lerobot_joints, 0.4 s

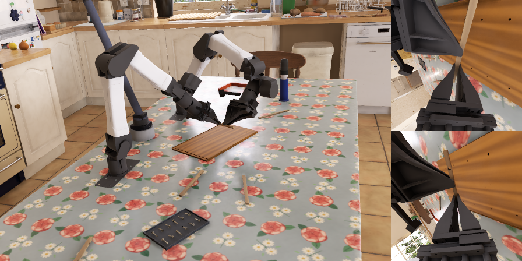R joints 60 3 131 1 94 -92, 319 35 829, 41 57 -72, -33 -64 -69, 5. L joints 26 37 77 66 44 -7, 353 28 832, -32 -65 -69, 40 57 -72, 8. Camera 767 -1321 1389, -34 86 -38, 94 34 -7
{"right_j1.pos": 59.9, "right_j2.pos": 3.0, "right_j3.pos": 131.4, "right_j4.pos": 1.5, "right_j5.pos": 94.0, "right_j6.pos": -92.1, "right_grip.pos": 6, "left_j1.pos": 25.5, "left_j2.pos": 37.4, "left_j3.pos": 77.3, "left_j4.pos": 66.2, "left_j5.pos": 43.8, "left_j6.pos": -7.2, "left_grip.pos": 11}

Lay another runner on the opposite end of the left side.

{"right_j1.pos": 59.8, "right_j2.pos": 3.0, "right_j3.pos": 131.4, "right_j4.pos": 1.6, "right_j5.pos": 93.8, "right_j6.pos": -91.8, "right_grip.pos": 2, "left_j1.pos": 25.5, "left_j2.pos": 37.4, "left_j3.pos": 77.3, "left_j4.pos": 66.1, "left_j5.pos": 43.5, "left_j6.pos": -7.4, "left_grip.pos": 32}
